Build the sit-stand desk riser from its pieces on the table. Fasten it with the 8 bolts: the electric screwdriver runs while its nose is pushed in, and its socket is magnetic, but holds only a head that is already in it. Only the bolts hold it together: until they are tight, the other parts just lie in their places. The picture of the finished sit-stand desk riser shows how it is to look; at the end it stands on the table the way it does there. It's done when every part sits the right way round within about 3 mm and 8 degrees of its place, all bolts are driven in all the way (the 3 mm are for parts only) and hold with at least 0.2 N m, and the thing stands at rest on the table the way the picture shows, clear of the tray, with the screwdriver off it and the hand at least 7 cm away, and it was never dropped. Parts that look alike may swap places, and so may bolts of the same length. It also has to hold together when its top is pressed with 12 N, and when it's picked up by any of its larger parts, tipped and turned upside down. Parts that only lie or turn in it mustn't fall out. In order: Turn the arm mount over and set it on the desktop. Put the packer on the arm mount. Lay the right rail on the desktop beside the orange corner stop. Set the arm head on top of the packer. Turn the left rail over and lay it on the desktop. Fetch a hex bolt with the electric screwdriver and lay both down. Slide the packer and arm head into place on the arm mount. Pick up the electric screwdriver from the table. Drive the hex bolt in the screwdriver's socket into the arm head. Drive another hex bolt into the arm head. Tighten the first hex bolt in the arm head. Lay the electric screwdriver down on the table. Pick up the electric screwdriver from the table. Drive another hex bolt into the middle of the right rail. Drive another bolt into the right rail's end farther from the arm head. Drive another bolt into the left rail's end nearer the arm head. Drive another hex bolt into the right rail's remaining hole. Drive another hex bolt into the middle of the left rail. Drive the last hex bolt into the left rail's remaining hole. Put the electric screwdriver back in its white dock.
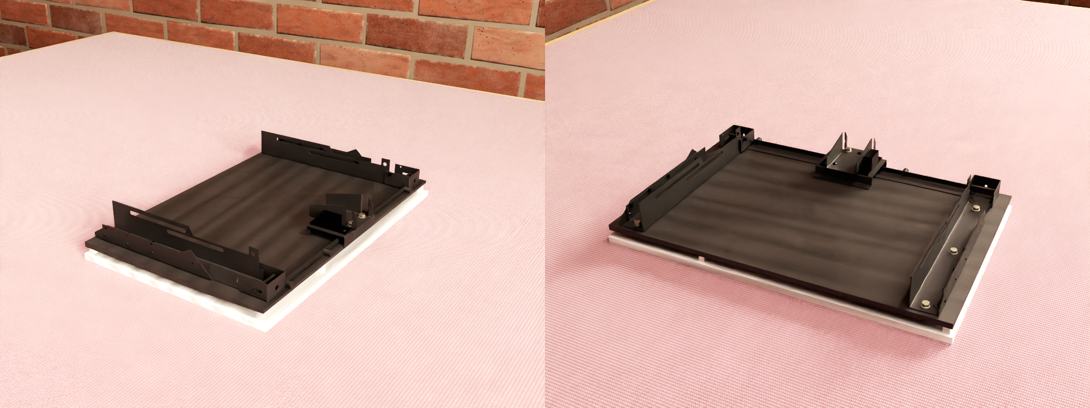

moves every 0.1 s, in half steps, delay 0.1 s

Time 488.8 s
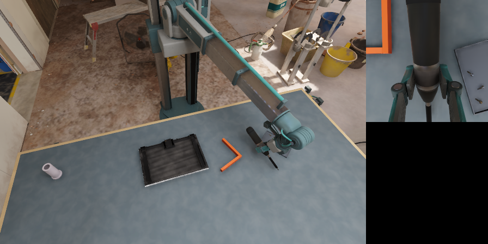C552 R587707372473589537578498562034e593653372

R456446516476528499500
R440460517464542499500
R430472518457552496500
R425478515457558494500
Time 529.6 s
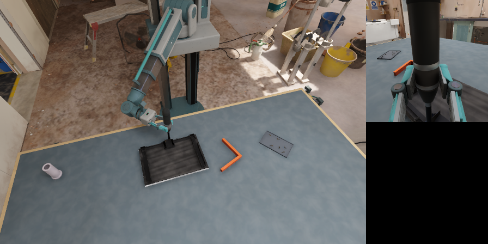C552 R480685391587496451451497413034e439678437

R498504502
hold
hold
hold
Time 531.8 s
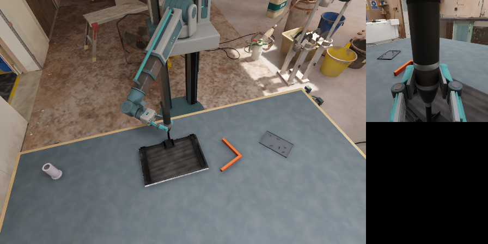C552 R480684391587496451451497413034e439678437

R500500502
R500500500
hold
R502500498
hold
R502500500
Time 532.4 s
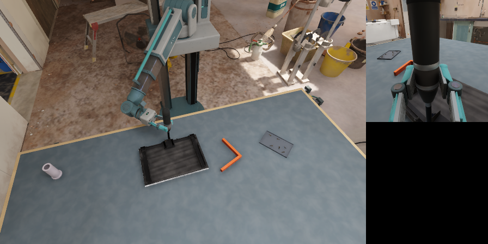C552 R480685391587496451451497413034e439678437

R502500502
R500500502
hold
R500502500
R502502500
R502502502
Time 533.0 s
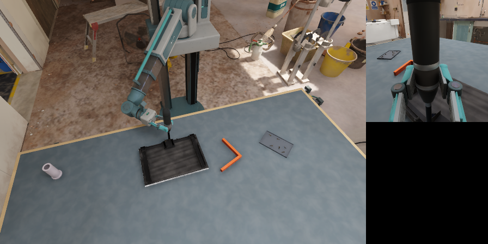C552 R480685391587496451451497413034e439678437

hold
hold
hold
hold
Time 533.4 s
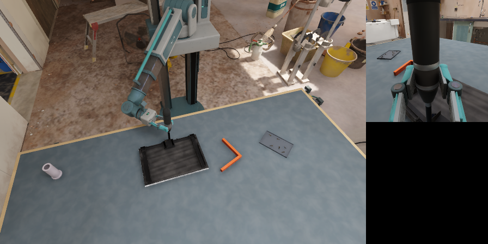C552 R481685391587496451451497413034e439679437

hold
hold
hold
hold
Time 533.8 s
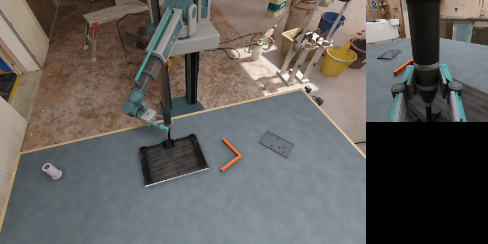C552 R481685391587496451451497413034e439679437

hold
hold
hold
R500500500
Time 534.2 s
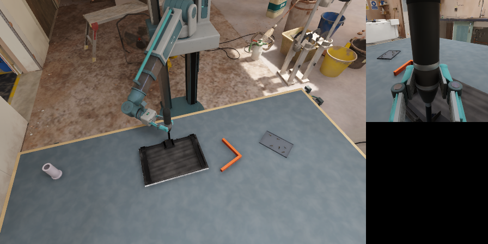C552 R481685391587496451451497413034e439679437

R500496500
R498490500
R498486500
R498482500
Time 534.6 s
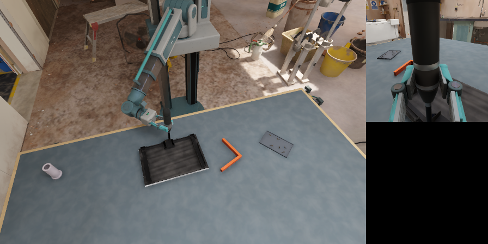C552 R481685391587496451451497413034e439678437

R500484502
hold
hold
R500496500
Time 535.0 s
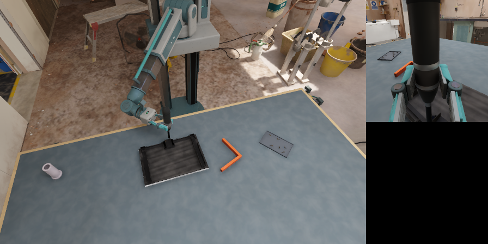C552 R480683391587496451451497413034e439676437

hold
hold
hold
hold
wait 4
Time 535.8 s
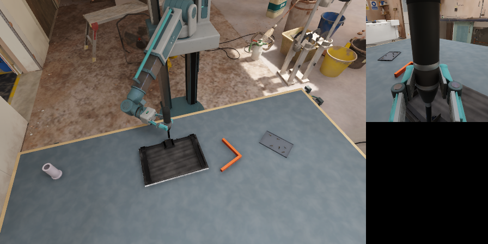C552 R480682391587496451451497413034e439676437

hold
hold
hold
hold
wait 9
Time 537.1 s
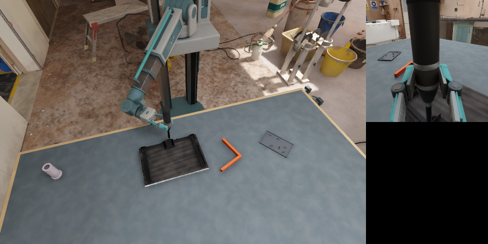C552 R480682391587496451451497413034e439676437

hold
hold
hold
hold
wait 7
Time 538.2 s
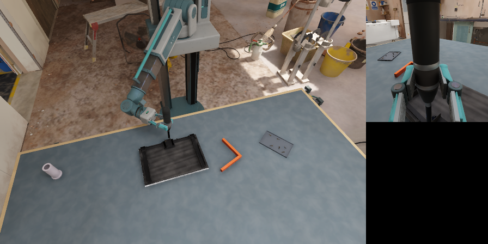C552 R480682391587496451451497413034e439676437

hold
hold
hold
hold
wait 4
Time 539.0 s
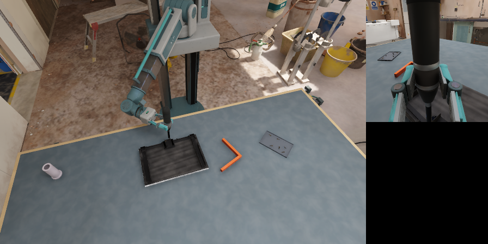C552 R480682391587496451451497413034e439676437

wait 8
R502502500
R502506498
R501508496
R501508496
hold
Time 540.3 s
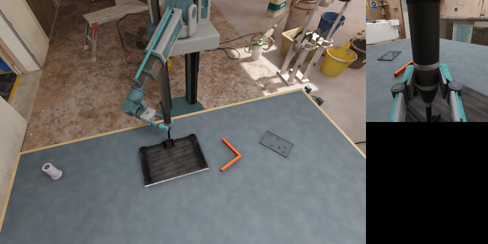C552 R481683391587496451451497413034e439677437

hold
R500500500
R498500500
hold
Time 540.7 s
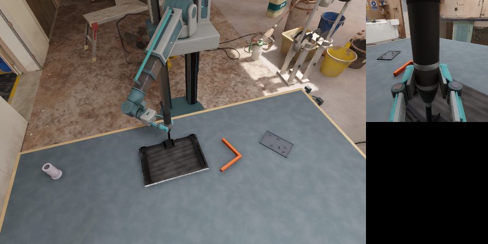C552 R481684390587496451451497413034e439677437

R498500500
R500500500
hold
R500502502
hold
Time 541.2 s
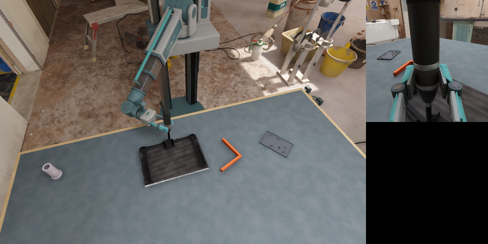C552 R480684390587496451451497413034e439678436

R498500502
R498500500
R500500498
R502500498
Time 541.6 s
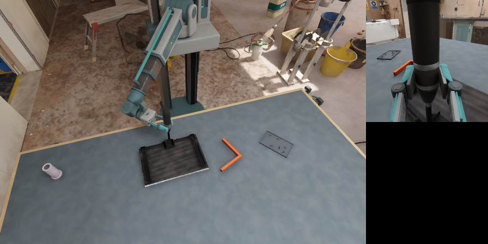C552 R480685390587496451451497413034e439678437

R504500497
R504500501
R502502502
hold
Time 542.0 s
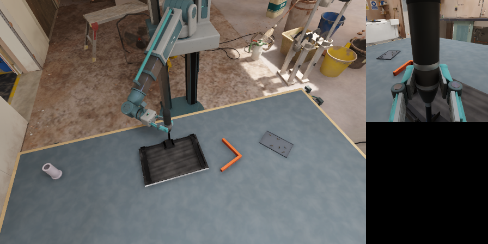C552 R481685390587496451451497413034e439678436

hold
hold
hold
hold
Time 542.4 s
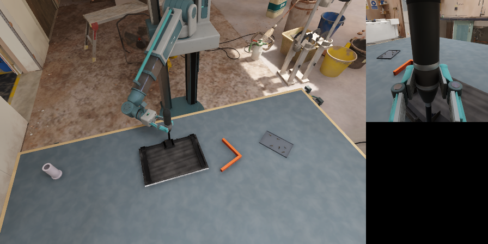C552 R481685390587496451451497413034e439679437

hold
hold
hold
hold
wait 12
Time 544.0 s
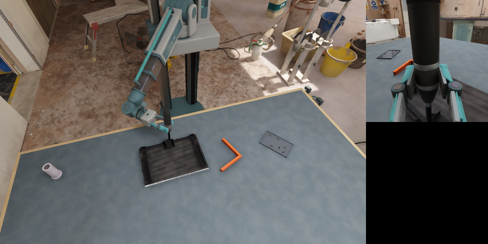C552 R481685390587496451451497413034e439679437

hold
hold
hold
hold
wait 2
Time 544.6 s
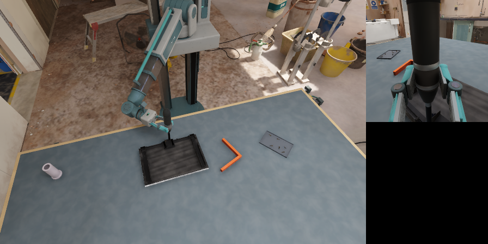C552 R481685390587496451451497413034e439679437

hold
hold
hold
hold
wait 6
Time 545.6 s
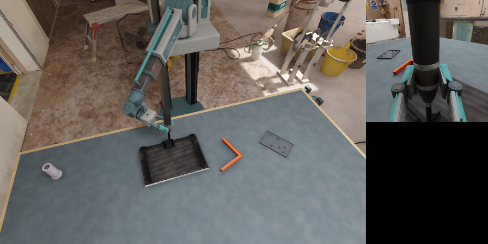C552 R481685390587496451451497413034e439679437

hold
hold
hold
hold
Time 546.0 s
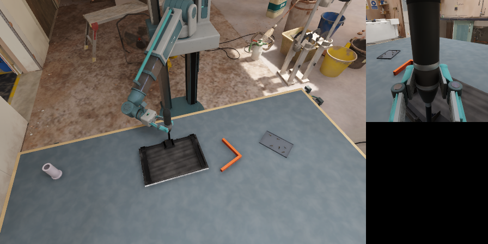C552 R481685390587496451451497413034e439679437

hold
hold
hold
hold
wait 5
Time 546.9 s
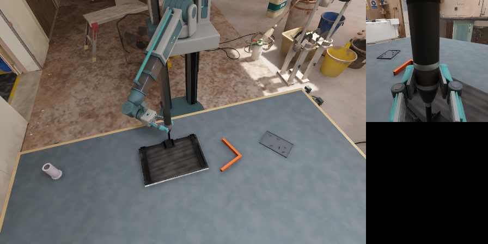C552 R481685390587496451451497413034e439679437

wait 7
R500498500498500498500
R498500500
R498502500497500496500
R496506501
R496508503497500496500
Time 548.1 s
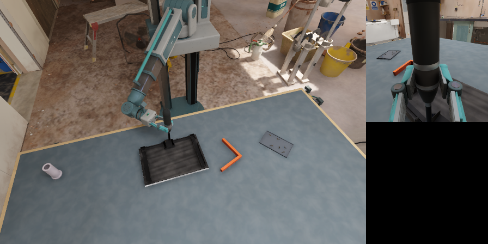C552 R480685390587495451451497413034e439679437

R494510503497500496500
R496508503
R498508500
hold
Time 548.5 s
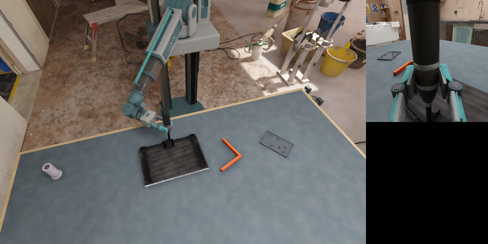C552 R480686391587493451451497413034e438681437

hold
hold
hold
hold
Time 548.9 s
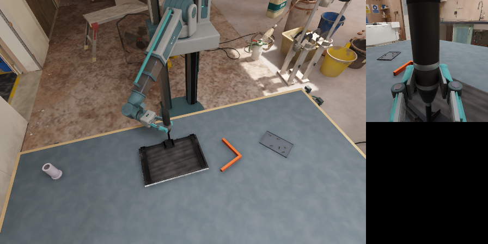C552 R480687391587493451451497413034e438682437

R500506498
hold
hold
hold
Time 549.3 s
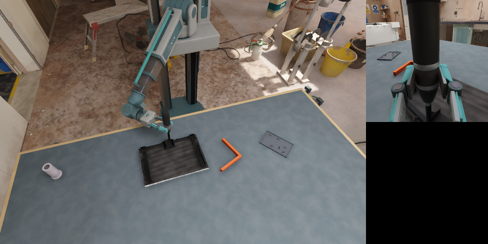C552 R480687391587493451451497413034e438682437

hold
hold
hold
R500506498
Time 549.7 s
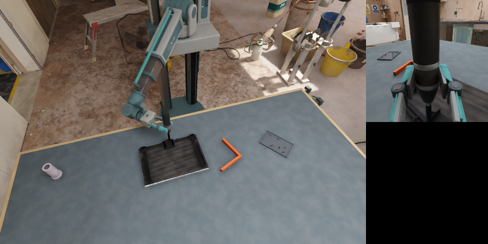C552 R480687391587493451451497413034e438682437

hold
hold
R498508498
hold
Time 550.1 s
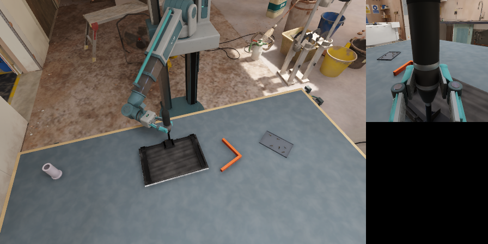C552 R480687391587493451451497413034e438682436

hold
R500506498
hold
hold
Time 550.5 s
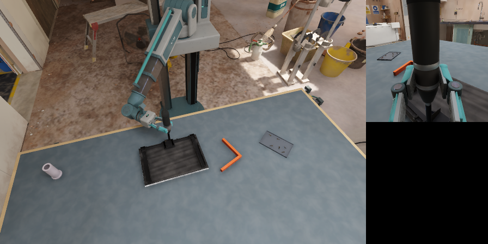C552 R479687391587492451451497413034e438683436

R500506498
hold
R499508496
hold
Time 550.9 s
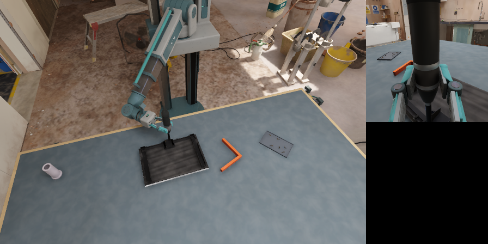C552 R480688391587492451451497413034e438683436

R500508498
hold
hold
hold
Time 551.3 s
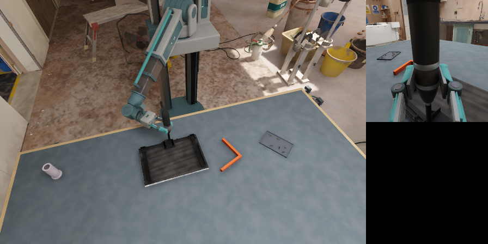C552 R480688391587492451451498413034e438683436

hold
hold
R499506496
R500508498
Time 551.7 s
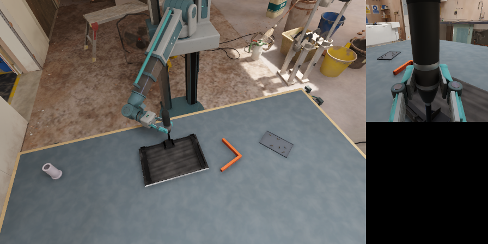C552 R480688391587492451451497413034e438683436

hold
hold
hold
hold
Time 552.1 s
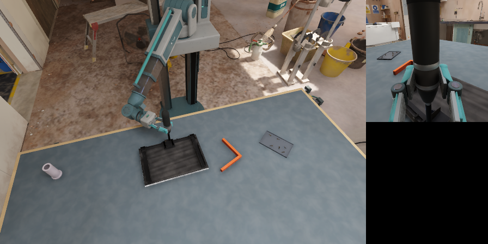C552 R480688391587492451451497413034e438683436

R500508498
hold
hold
hold
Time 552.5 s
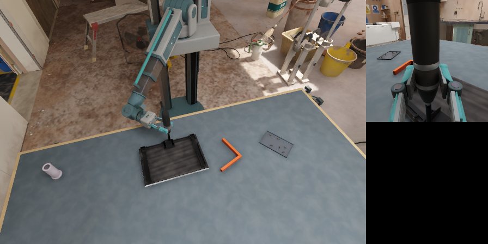C552 R480688391587492451451497413034e438683436

hold
hold
hold
hold
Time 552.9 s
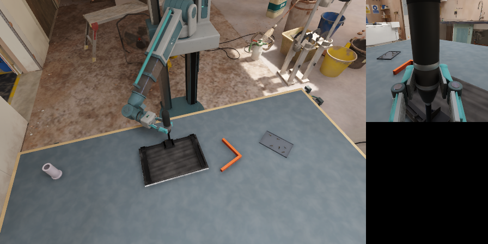C552 R480689391587492451451497413034e438683436

hold
hold
hold
hold
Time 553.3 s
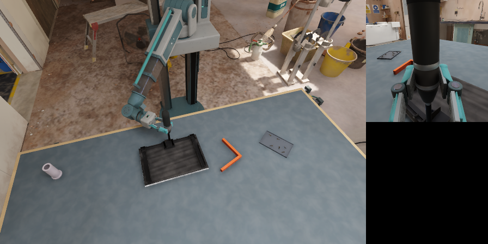C552 R480689391587493452451497413034e438683436

hold
hold
hold
hold
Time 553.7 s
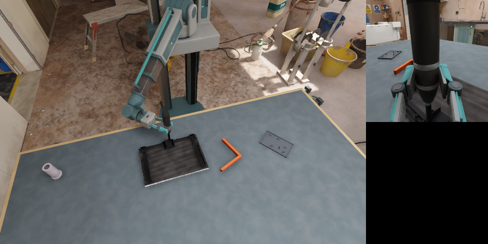C552 R480689391588493452452497412034e438684436

hold
hold
hold
hold
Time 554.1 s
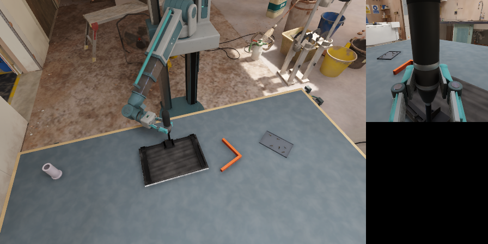C552 R480689391587492451451497413034e438684436

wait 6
R500504498
R500502498
R500500498
R500496498
R500494498500500500500
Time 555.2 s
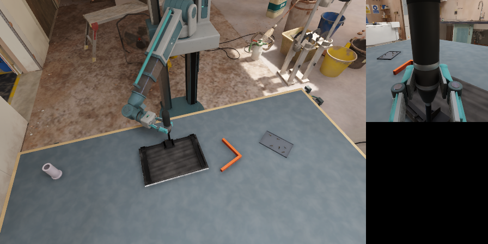C552 R480688391587493451451497413034e438683436

R500494498500496500500
R500494498500494500500
R500492500500492500500
R500488500
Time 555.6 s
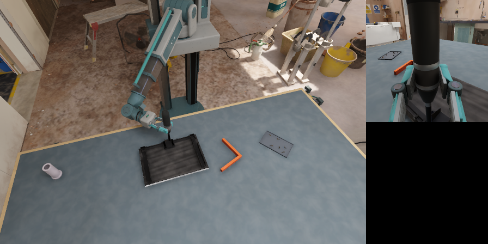C552 R480688391588493453452498412034e438683436

R502488502
R502492500
hold
hold
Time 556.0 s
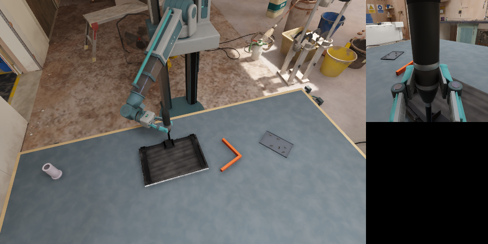C552 R480686391589493455454498411034e437681435

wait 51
R500496500
R498492500
R494490499
R488492498
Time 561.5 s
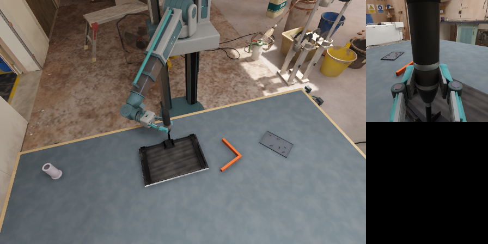C552 R480686391589493455454498411034e437681434

R481494495
R477496493
R477496493
R481496497
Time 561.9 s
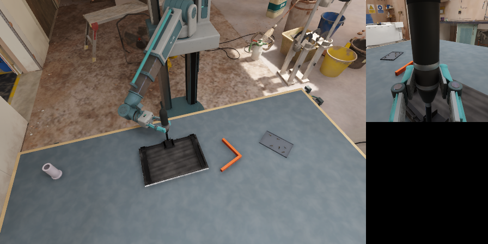C552 R477685390589493455455498411034e435680434

R488498498
hold
hold
hold
